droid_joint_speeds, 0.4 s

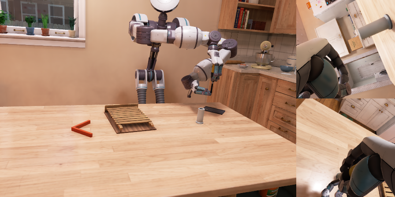R joints 107 11 -87 85 55 -93 87, 777 136 273, -12 -1 -99, 96 -26 -12, 21, tips 22 39 153, 33 79 154, 9 81 154. L joints 101 32 -123 106 -27 -89 44, 783 136 166, 77 64 -7, -64 75 -18, 0, tips 25 -49 133, 28 -66 136, 8 -56 79. Torso joints 488. Base. Camera 2050 -702 539, -91 30 -29, 29 96 8

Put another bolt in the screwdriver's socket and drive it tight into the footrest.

[-0.01, 0.00, 0.00, -0.01, -0.01, 0.01, 0.00, 0.95, 0.000, 0.000, 0.000, 0.000, 0.000, 0.000, 0.000, 0.000, 0.000, 0.00, 0.00, 0.00, 0.00, 0.00, 0.00, 0.00, 1.00, 0.000, 0.000, 0.000, 0.000, 0.000, 0.000, 0.000, 0.002, 0.004, 0.000, 0.000, 0.000, 0.000]
